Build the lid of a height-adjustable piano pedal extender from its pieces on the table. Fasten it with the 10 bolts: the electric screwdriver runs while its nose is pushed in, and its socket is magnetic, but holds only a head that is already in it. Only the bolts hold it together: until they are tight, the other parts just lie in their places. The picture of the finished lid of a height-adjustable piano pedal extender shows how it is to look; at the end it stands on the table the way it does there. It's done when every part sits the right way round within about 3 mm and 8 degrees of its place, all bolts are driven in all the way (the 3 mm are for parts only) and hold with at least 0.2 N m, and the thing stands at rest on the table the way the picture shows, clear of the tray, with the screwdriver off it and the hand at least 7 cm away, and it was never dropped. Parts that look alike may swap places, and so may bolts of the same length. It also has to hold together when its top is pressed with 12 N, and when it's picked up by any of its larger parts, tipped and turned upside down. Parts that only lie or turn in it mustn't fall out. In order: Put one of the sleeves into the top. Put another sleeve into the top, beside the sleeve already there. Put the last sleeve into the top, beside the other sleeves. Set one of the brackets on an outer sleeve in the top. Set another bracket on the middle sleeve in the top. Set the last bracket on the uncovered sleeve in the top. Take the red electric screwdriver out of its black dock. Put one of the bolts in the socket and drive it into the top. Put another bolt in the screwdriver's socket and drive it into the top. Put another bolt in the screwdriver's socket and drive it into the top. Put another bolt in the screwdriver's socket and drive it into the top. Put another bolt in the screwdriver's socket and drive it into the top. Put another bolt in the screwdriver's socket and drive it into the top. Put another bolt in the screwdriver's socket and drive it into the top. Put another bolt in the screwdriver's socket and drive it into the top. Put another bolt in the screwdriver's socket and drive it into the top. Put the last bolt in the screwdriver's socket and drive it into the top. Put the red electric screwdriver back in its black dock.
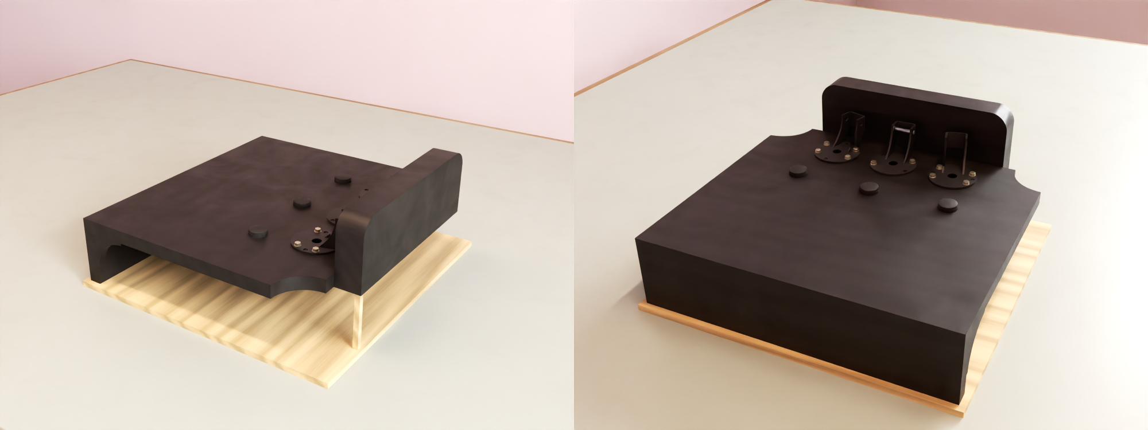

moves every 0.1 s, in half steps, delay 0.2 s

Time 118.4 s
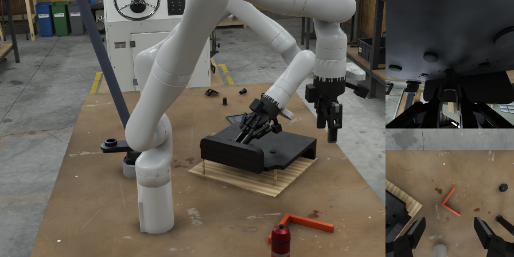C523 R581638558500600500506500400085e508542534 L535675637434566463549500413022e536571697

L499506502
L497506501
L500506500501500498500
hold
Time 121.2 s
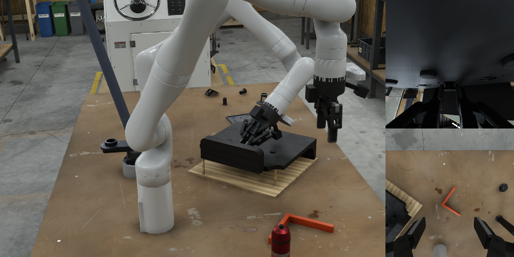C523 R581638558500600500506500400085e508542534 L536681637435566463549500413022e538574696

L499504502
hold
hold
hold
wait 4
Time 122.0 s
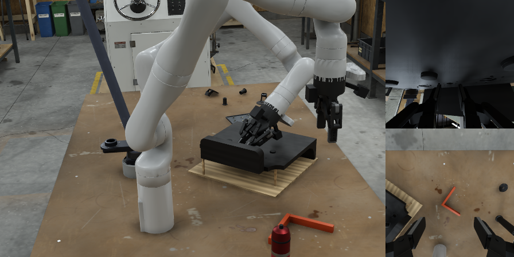C523 R581638558500600500506500400085e508542534 L536681637435566463549500413032e538575696

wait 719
L500500500
L503496502
L509488508
L520474521
L529466537
L534466561501498498500
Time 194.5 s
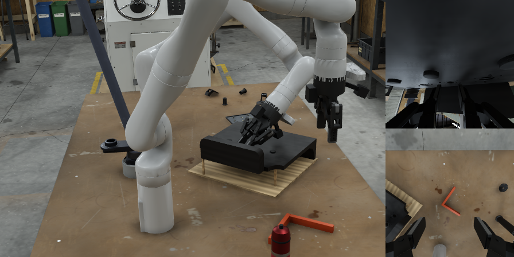C523 R581638558500600500506500400085e508542534 L537679638435566463549500413032e539574697

L531472580
L526478595501500498500
L517486604501500498500
L513490606501500498500e494478547
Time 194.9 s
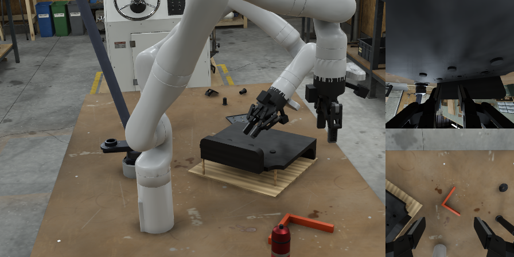C523 R581638558500600500506500400085e508542534 L544672652436567463550499413032e538570704

L509492609503500499500
L508496608503500499500
L511498610
L508500608503500499500
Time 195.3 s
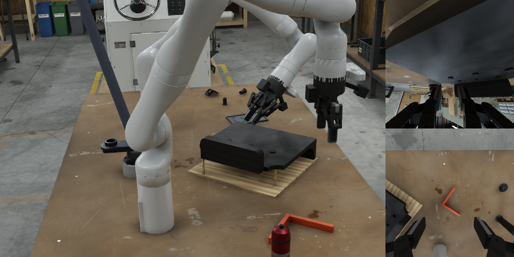C523 R581638558500600500506500400085e508542534 L547670675437568463550499413032e538566715

L504500606504500498500
L502502605
L501506607501500498500
L500508608503498499500
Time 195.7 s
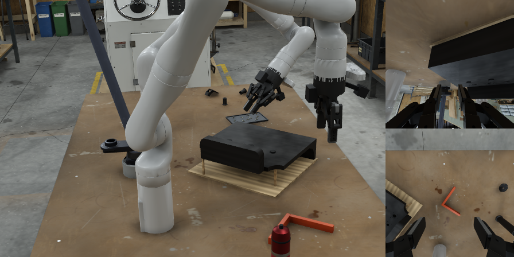C523 R581638558500600500506500400085e508542534 L548670698439570464551500414032e538563726

L502506609503498499500
L502504609502500497500
L498506609
L497508611503500499500
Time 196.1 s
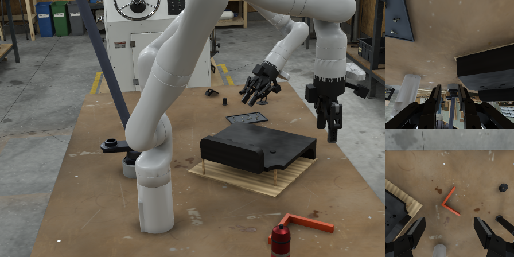C523 R581638558500600500506500400085e508542534 L549672722440571464552500414032e538564738

L497508611503498499500
L499508607
L499510607504500498500
L495512605
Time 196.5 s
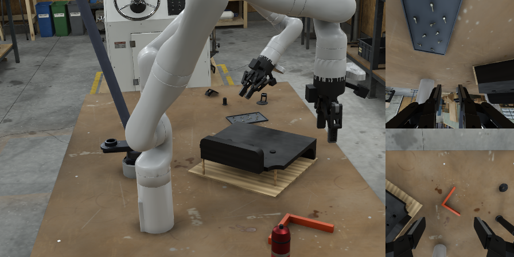C523 R581638558500600500506500400085e508542534 L548673745442573464552500415032e538566749

L494508607502500497500
L491514608
L493518609503498499500
L492522606503498499500
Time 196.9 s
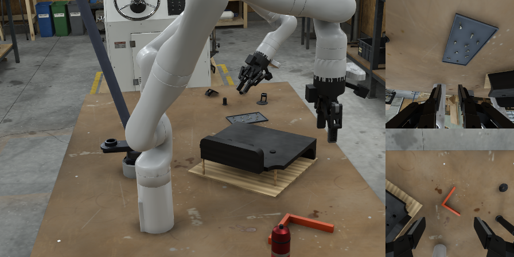C523 R581638558500600500506500400085e508542534 L547675769443574465553500415032e539570761

L492522606502500497500
L486524605502500497500
L479530597
L475532580503500499500
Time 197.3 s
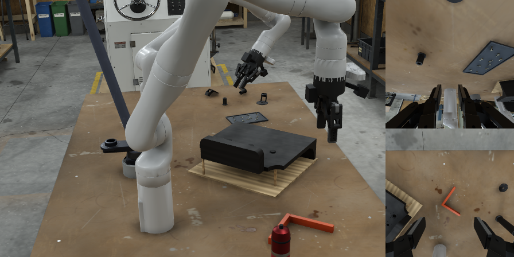C523 R581638558500600500506500400085e508542534 L546679792444576465553500415032e539578775

L478534559
L480534535501500498500
L480530514
L487520499
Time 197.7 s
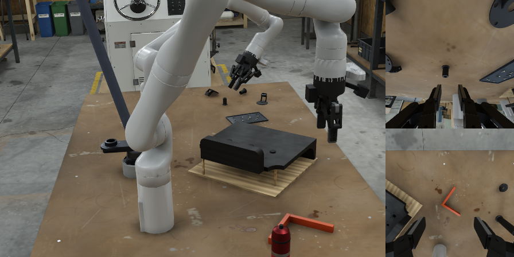C523 R581638558500600500506500400085e508542534 L541686807445576466553500416032e538586785

L491512495503500499500e503494490
L495506497
L498502499
hold
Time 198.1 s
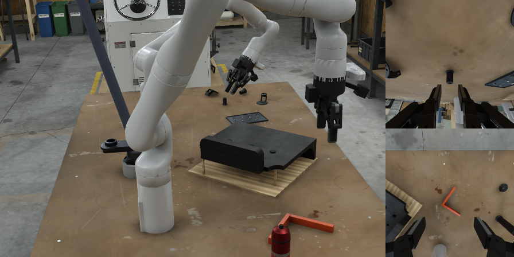C523 R581638558500600500506500400085e508542534 L538690808445576466554501416032e538587787

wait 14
L498502499
L497504498
L495508497
L491512495498498499500
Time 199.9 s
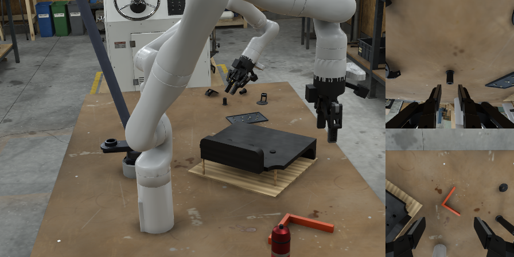C523 R581638558500600500506500400085e508542534 L538691808446577466554501416032e538586786

L488518493
L486522492
L488522489
L489518491
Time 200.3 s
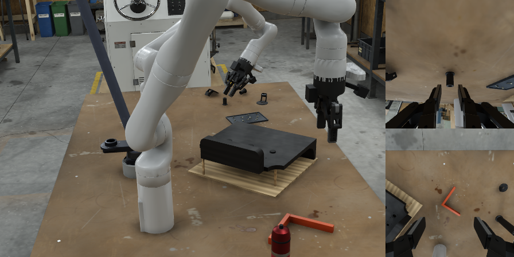C523 R581638558500600500506500400085e508542534 L536693807446577465554500416032e537586787

L491512492
L494508494
L496504495
L497502498
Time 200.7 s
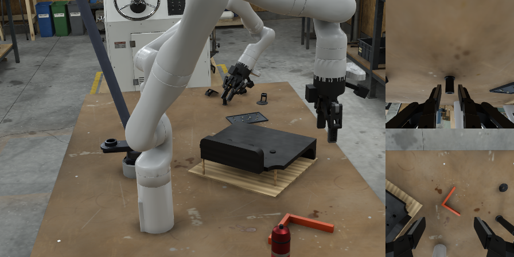C523 R581638558500600500506500400085e508542534 L534697805446577465554500416032e538587786

hold
hold
L500500500500498500468
hold
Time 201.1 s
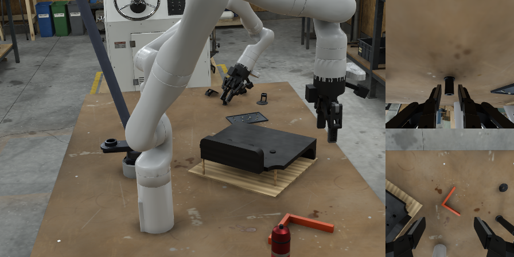C523 R581638558500600500506500400085e508542534 L533698804446577465554500416032e537586786

hold
hold
hold
hold
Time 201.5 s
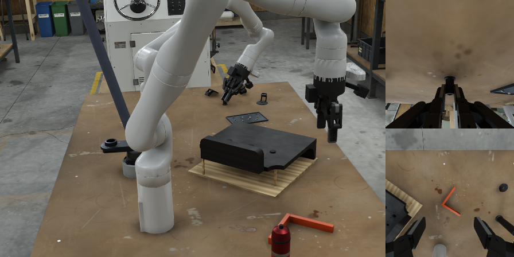C523 R581638558500600500506500400085e508542534 L533698804446577465555500417016e537586786

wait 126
R500496504502502501500 L500494500
R500490512503506502500 L500486500
R499484527507512504500 L501470498495502497500
R497480542509518508500 L502458497489506496500
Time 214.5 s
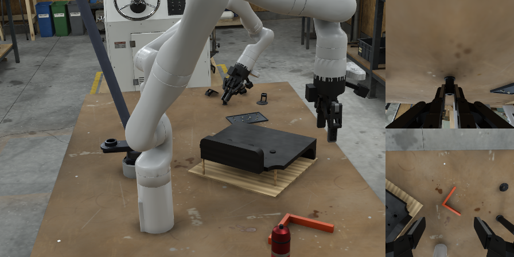C523 R581637559500600501505501400085e508542534 L533697804446577464555500417016e537586786

R498480561513526510500 L504454489481508494500
R498486577515530511500 L507454479474510490500
R496494588515530513500 L511458469468510487500
R494500591515530513500 L515462465467510486500
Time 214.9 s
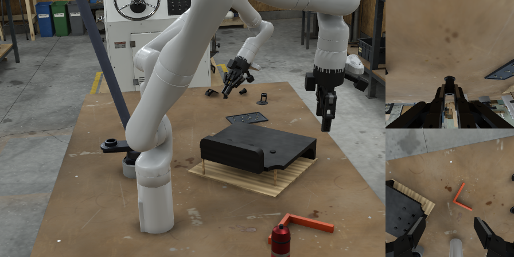C523 R580633569495599509489508401085e511542536 L534689802448575459551489415016e534582787

R493502588514532515500 L517468462467512486500
R494500587516532516460 L518470460468512484500
R497504586515530518460 L520476456467510481500
R500508590515530518460 L523478456467508481500
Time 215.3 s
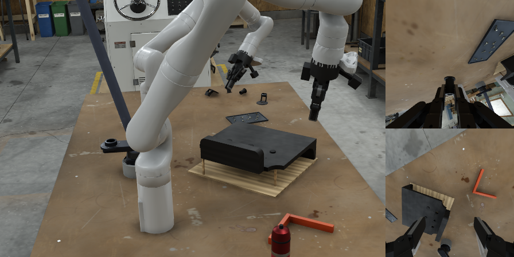C523 R579633589489597521465516408085e517544540 L537681795451569447540464416016e530581791

R499514591514530520461 L521482455467508481500
R498514589512530519500 L521482452468508479500
R497516590511528520500 L521482452471508479500
R497518590513528521500 L521482452472506477500
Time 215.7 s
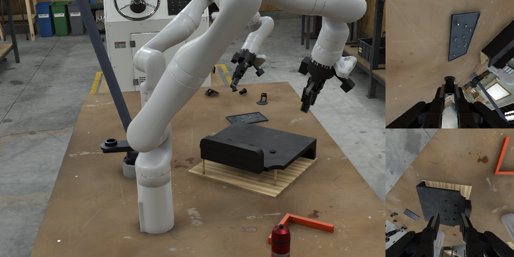C523 R579635608482592534443518420038e525547544 L542676785457562435528440425016e528582795

R494518591513528521500 L520480449470506476500
R489518588510528522500 L519480451470504476500
R489516588509526524500 L522482450473504475500
R492514587511526525500 L522486450473504475500
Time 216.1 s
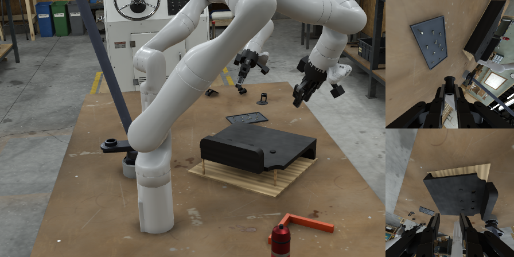C523 R578638627476585546425513435038e533551548 L546672774463554424512422439016e525582798

R494512587510526527500 L519488451472504472500
R494514587510526527500 L518488453472502472500
R495518585510524527500 L518486453475500472500
R491518585509524528500 L516486452475500472500
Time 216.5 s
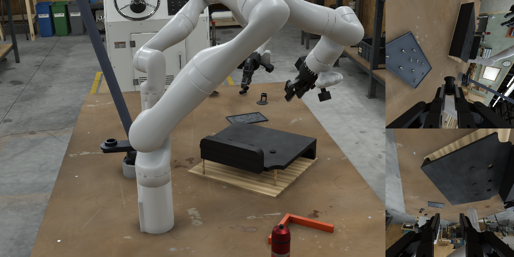C523 R577642646470577557412501452038e541557554 L550669764469544415493410456016e523583801

R491518585506522529500 L516486452476500470500
R493516586506522529500 L519486451477500471500e493508512
R494516587508522530500 L518490453477498471500
R494516587508520530500 L516492452477496471500
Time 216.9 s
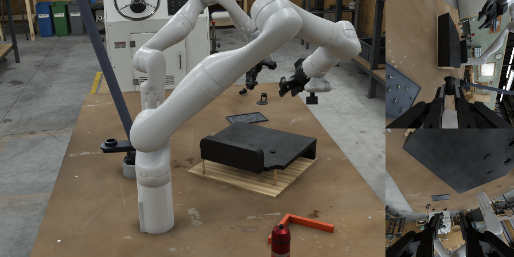C523 R575645665465566566407484467038e549564560 L554666753477533409473407473016e520585804

R492520587507518532500 L516494452478494469500
R493520586506518533500 L516494447479494468500
R489524584504518532500 L512498447479494468500
R483524582505516531500 L509500448480494470500
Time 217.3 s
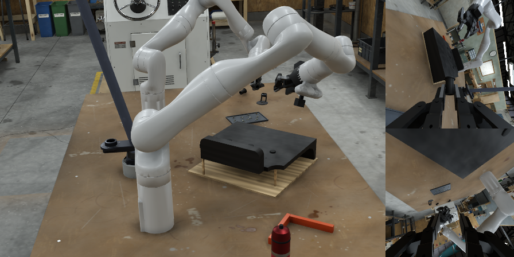C523 R574649684460554574410463479038e557574568 L557664742485522404453413487016e518587808

R480522576506514529500 L507500451484494472500
R483520566505512524500 L505498455486494476500
R484516553503508515500 L502500464491494483500
R483512541502504508500 L500502472495496493500
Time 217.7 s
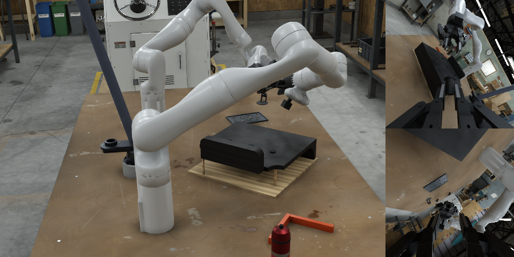C523 R570654700458542580419444487038e563585577 L559664731492511401435424497016e517593812

R490510526 L501500482498498496500
R492508514 L499500490
R496502507 L500502496
hold
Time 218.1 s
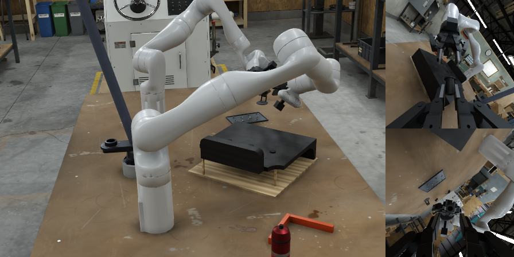C523 R567657708457539582422439488038e565591582 L559664726495507400431428498016e516595813

R499500502 L500500500
hold
R500500500
hold
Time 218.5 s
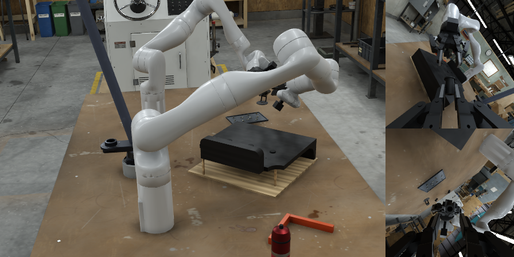C523 R567657709457539582421439488038e565591583 L559664725495507400431428498016e517595813

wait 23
R498502503
R495504509
R491506516499500502500
R491508520
R489510524
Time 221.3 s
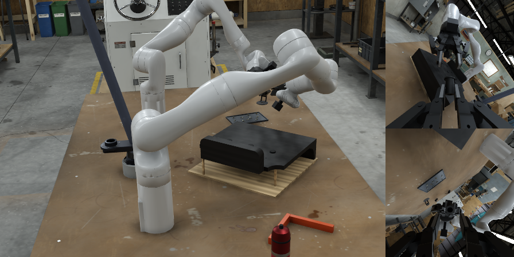C523 R566658710457539582421439488038e566591583 L559664725495507400431428498016e517595813

R487512523
R489508519
R493506517
R493504512
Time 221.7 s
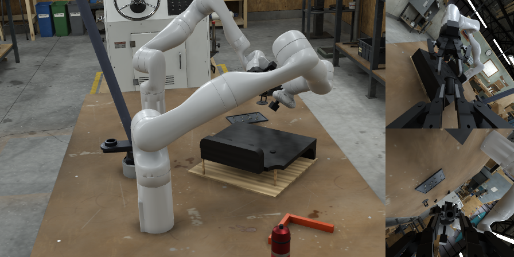C523 R564660715457539582422439488038e566593587 L559664725495507400431428498016e517595813

R494504506
R498502503
hold
R499500502500500500462
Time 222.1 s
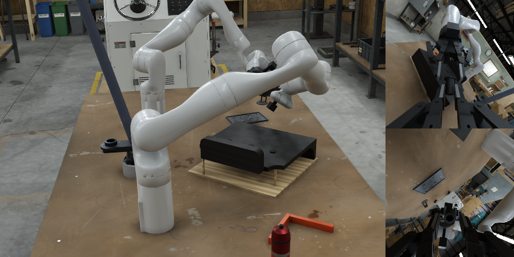C523 R563661717457539582422439488038e566594589 L559664725495507400431428498016e517595813

hold
hold
hold
hold
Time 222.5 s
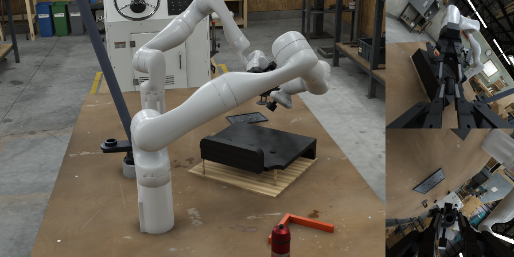C523 R563661718457539582422439488023e566594589 L559664725495507400431428498016e517595813

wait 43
L500500500500500500516
hold
hold
hold
hold
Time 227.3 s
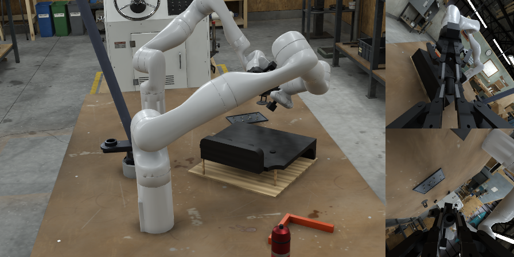C523 R563661718457539582422439488022e566594589 L559664725495507400431428498018e517595813

hold
R501498498 L501500503
R504496493 L500498509
R507494479497500498500 L500498521502500501500
R512490459491500495500 L502498538505500503500
